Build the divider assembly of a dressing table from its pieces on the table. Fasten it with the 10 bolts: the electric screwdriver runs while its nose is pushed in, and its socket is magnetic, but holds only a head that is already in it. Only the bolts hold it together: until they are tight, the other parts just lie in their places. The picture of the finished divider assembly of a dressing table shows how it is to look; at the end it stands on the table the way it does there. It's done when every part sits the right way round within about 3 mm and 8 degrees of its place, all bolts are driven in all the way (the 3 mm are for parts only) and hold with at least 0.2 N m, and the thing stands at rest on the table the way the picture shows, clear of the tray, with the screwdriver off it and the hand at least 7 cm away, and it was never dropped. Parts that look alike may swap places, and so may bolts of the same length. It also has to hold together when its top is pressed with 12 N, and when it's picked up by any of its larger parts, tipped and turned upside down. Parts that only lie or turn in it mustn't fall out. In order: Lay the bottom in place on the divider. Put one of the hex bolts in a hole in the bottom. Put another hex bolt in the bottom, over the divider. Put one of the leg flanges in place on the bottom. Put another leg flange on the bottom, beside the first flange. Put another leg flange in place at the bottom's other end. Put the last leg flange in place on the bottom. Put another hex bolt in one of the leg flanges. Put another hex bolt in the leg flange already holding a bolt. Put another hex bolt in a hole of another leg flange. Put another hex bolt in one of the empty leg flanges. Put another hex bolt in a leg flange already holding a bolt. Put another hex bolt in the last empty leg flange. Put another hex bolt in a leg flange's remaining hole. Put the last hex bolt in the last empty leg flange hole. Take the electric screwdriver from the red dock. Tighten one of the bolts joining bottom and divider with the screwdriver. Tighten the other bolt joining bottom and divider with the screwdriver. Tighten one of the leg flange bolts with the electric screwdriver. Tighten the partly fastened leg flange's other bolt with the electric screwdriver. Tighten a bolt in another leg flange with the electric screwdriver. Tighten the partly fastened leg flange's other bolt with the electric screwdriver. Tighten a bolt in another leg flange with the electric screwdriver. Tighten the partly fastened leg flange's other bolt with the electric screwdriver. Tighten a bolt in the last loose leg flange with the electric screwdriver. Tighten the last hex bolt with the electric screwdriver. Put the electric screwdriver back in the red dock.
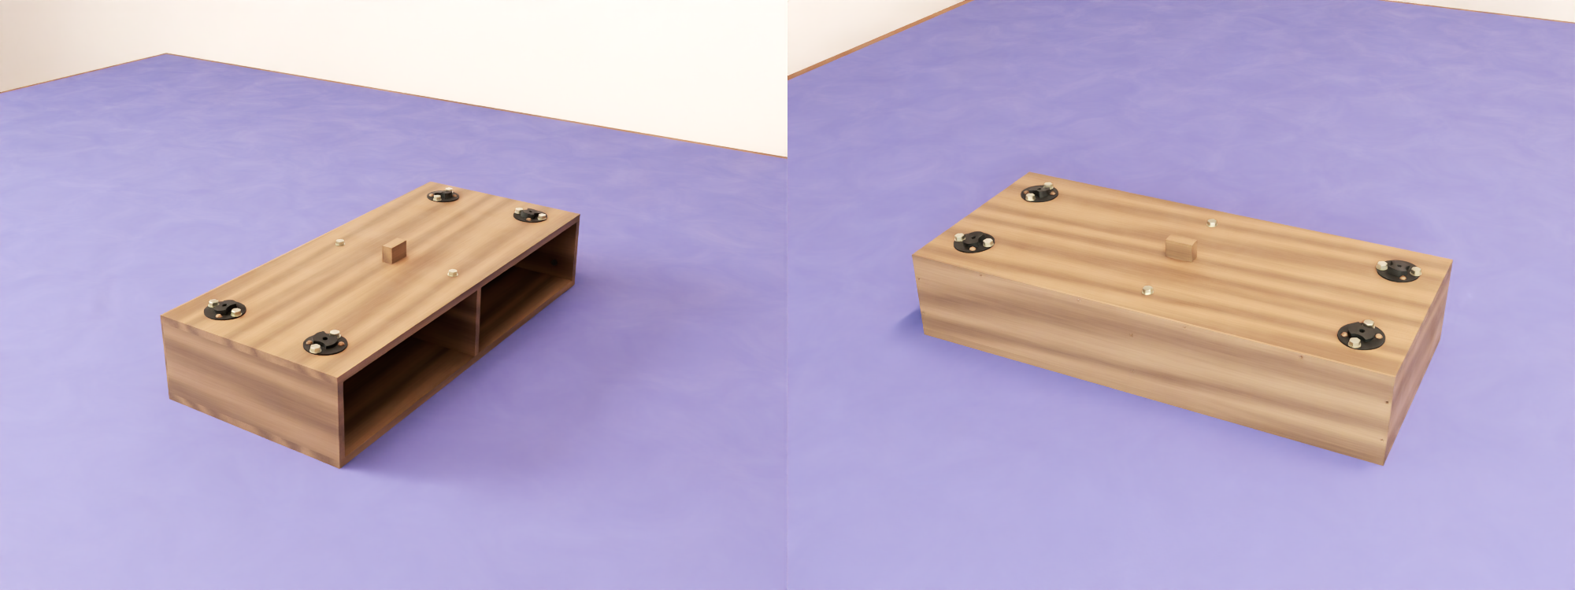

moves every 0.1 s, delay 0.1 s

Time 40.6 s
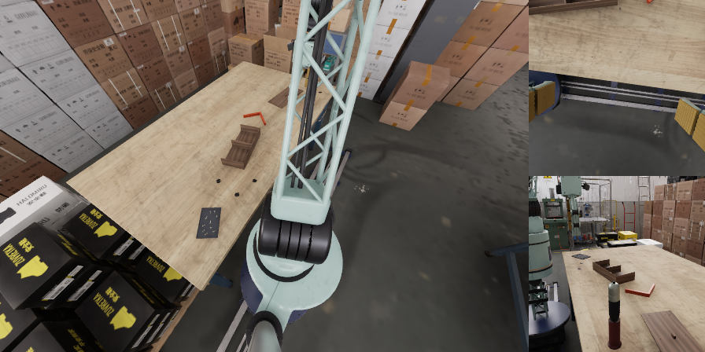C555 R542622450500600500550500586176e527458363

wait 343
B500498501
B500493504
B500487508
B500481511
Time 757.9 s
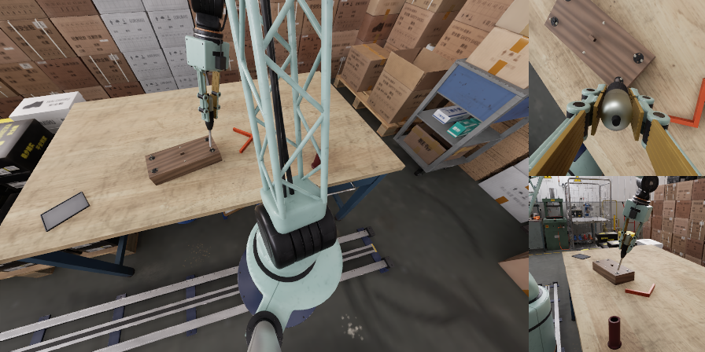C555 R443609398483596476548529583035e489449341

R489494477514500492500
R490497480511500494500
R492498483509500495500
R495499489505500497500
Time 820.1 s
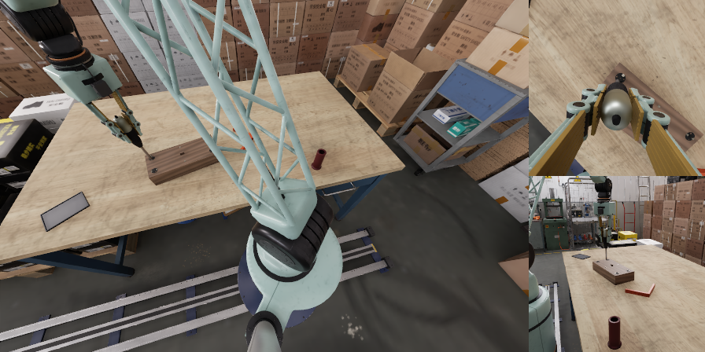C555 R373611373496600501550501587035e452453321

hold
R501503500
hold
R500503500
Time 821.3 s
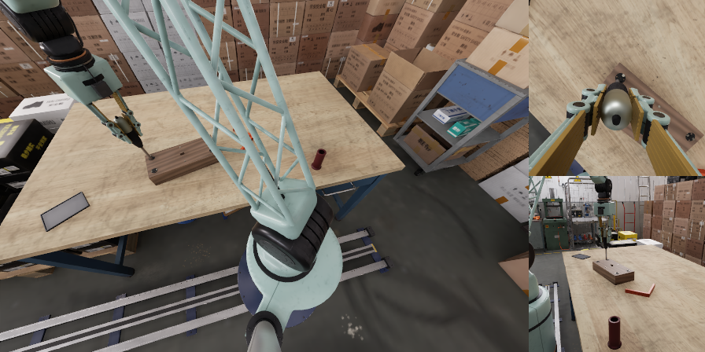C555 R373612373496600501550501587035e451453321

R501503500
R500504500
hold
hold
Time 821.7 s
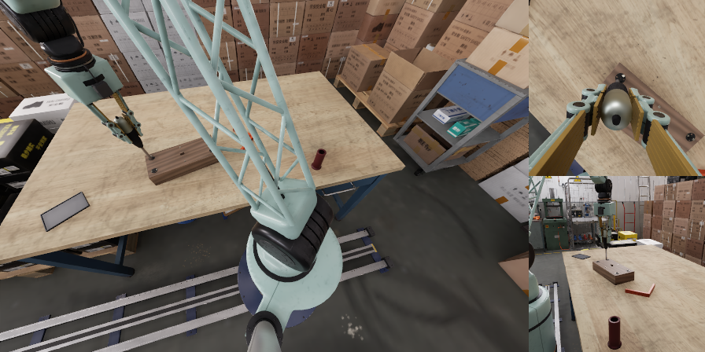C555 R373612373496600501550501587035e451453321

hold
hold
hold
hold
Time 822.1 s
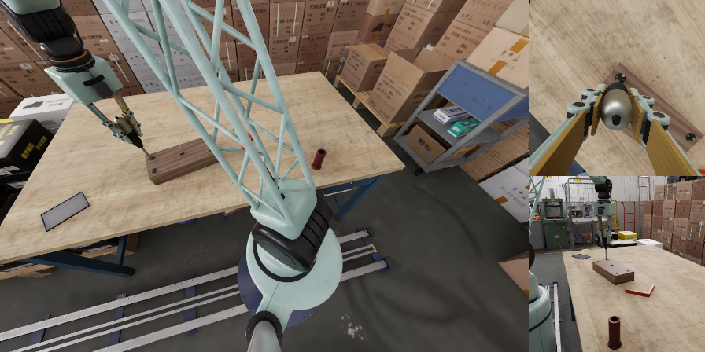C555 R373612373496600501550501587035e451453321

hold
R501504500
hold
R500503500
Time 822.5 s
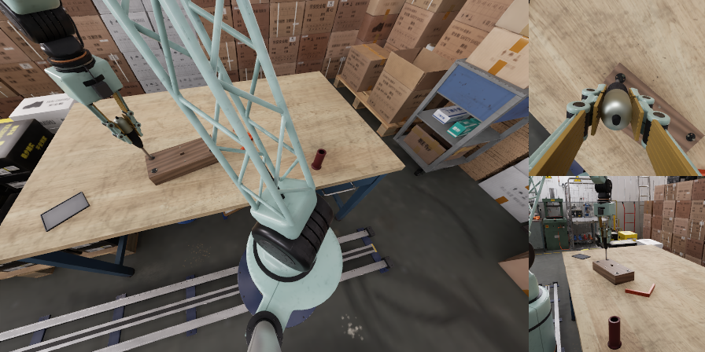C555 R373612373496600501550501587035e451453321

hold
hold
hold
R501504499
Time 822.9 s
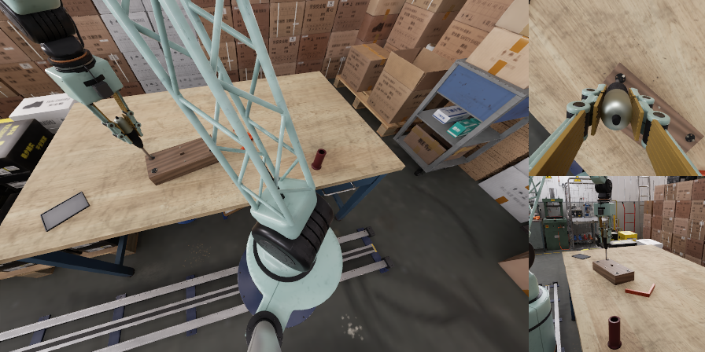C555 R373613373496600501550501587035e451453321

hold
hold
R500503500
hold
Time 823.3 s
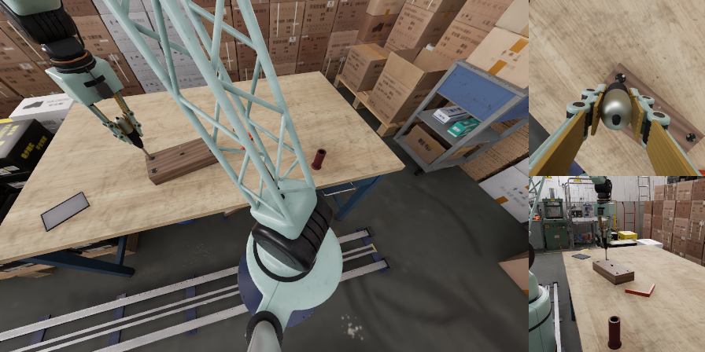C555 R373613373496600502550501587035e451453321

hold
hold
hold
R500503499
R499501498
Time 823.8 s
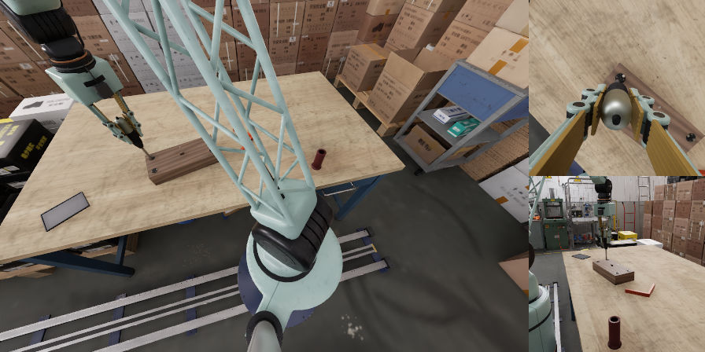C555 R373613373496600501550501587035e451453321

R498500496501500499500
R497500495502500499500
R496501493503500498500
R495501491503500498500
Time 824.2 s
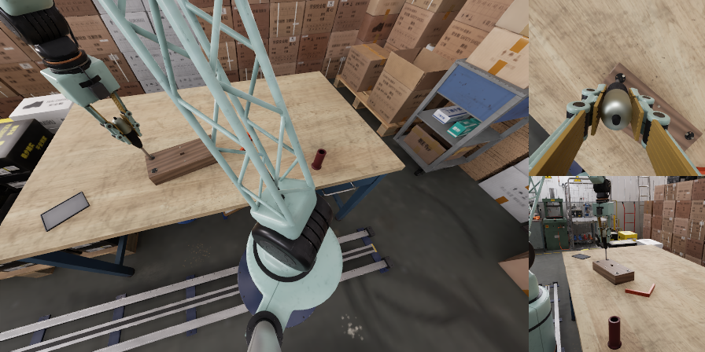C555 R372612372498600504550497586035e450453320

R495503490504500498500
R495503489504500498500
R494504488504500498500
R494504488504500497500
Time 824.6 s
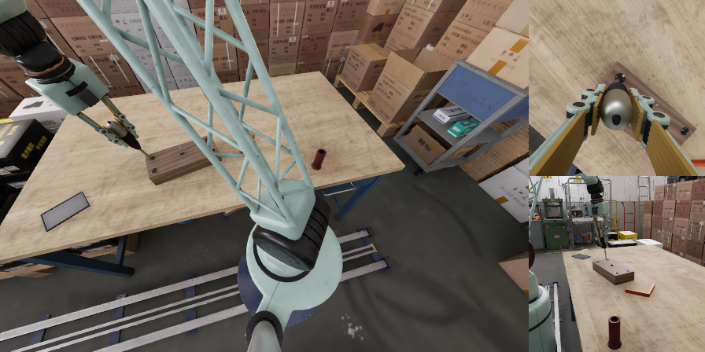C555 R370612368503599514550486585035e447453315

R494504488504500497500
R494505489503500498500
R494505489503500498500
R494505490503500498500
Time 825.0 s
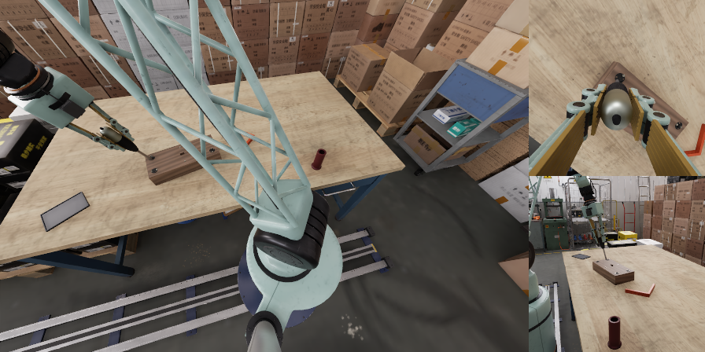C555 R368613364509597524549475583035e441455309

R494506490503500497500
R494505490503500498500
R495505491503500498500
R496505492503500498500
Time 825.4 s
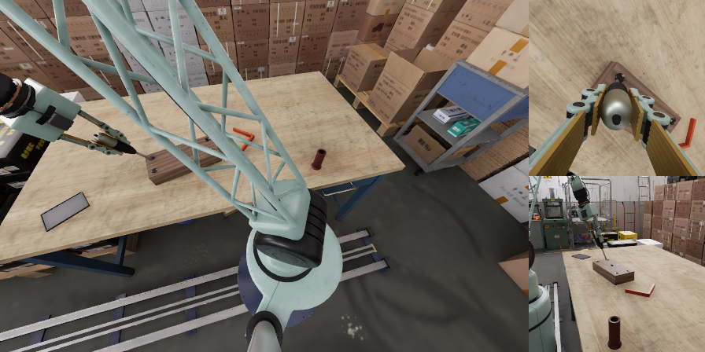C555 R365615359516592535548462579035e434457304

R496505493503501499500
R497504495502500499500
R497503497501500499500
R499502497501500499500
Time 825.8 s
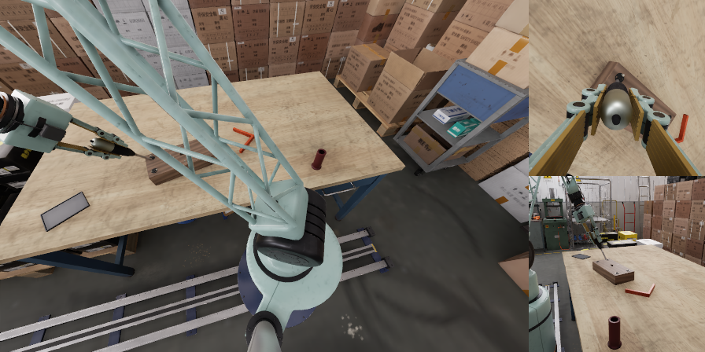C555 R363616357520589542546454576035e429460301

hold
R501499500
R501498501
R501496500
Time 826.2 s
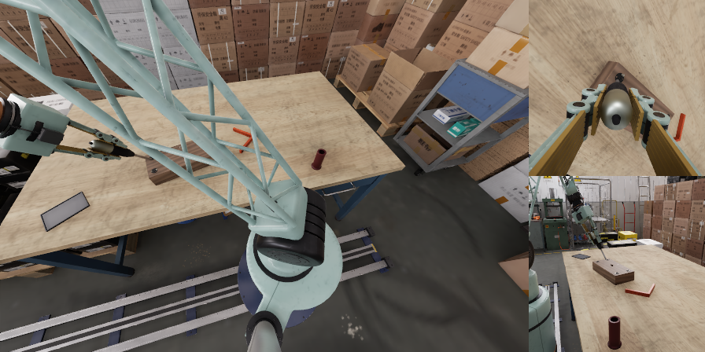C555 R363616356521588543546452575035e428461300

R501494500
R500492500
R500494500501500499500
R500496499
